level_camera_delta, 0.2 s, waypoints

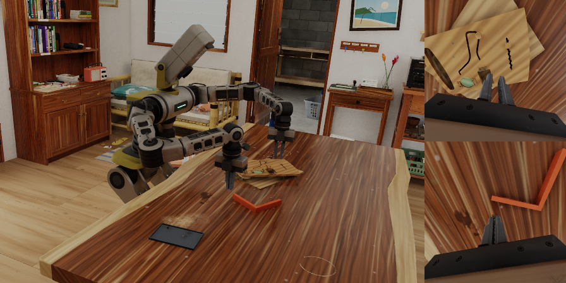R 103 599 1307, 3 100 5, 88 0 -48, 2. L 328 576 1598, -2 100 -7, 97 0 -24, 14. Base. Camera 669, 2 31 95, 100 -6 0

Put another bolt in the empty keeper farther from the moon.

R533501539511496494498 L509500505500500500500 B500500500
